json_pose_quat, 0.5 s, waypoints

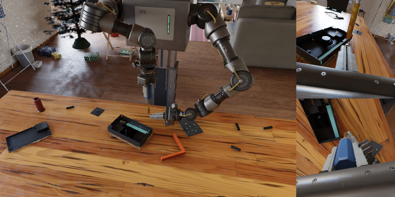R 401 40 253, -1 0 -100, -97 26 1, 34. L 396 61 87, 17 -97 -16, -99 -17 0, 2. Base. Camera 1221 291 892, -75 -23 -62, -28 96 -2
{"right": {"position": [0.401, 0.040, 0.253], "rotation": [0.001, 0.608, -0.794, -0.003], "gripper": 0.034}, "left": {"position": [0.396, 0.061, 0.087], "rotation": [0.417, 0.581, -0.491, 0.497], "gripper": 0.002}, "base": [0.000, 0.000, 0.000]}

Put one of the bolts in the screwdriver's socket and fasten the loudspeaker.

{"right": {"position": [0.401, 0.040, 0.254], "rotation": [0.000, 0.606, -0.795, 0.003], "gripper": 0.000}, "left": {"position": [0.398, 0.050, 0.091], "rotation": [0.417, 0.583, -0.491, 0.496], "gripper": 0.000}, "base": [0.000, 0.000, -0.001]}
